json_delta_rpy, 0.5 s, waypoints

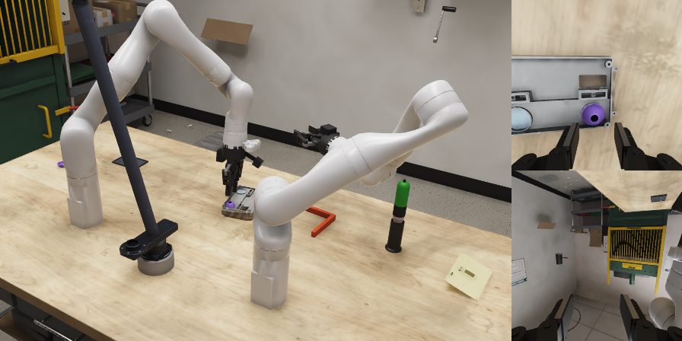R 511 -188 270, 42 91 0, -91 42 0, 52. L 361 -9 87, -15 -3 -99, -96 -22 16, 40. Camera -912 -861 917, 77 46 -45, 52 -85 2

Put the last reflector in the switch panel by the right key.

{"right": {"position": {"x": -0.1, "y": 0.0, "z": 0.0}}, "left": {"position": {"x": -2.8, "y": 16.3, "z": 15.9}, "rotation": {"roll": 0.0, "pitch": 0.0, "yaw": 1.0}}}
